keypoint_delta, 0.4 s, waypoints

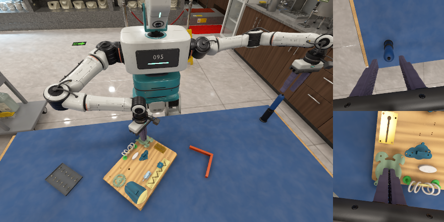R -108 713 451, 0 100 0, -55 0 -83, 3. L 676 501 640, -1 100 0, -99 -1 -16, 50. Base. Camera 768, 2 73 68, 100 -2 0

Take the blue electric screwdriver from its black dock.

R499513502502501493506501501 L499542502 B500500500
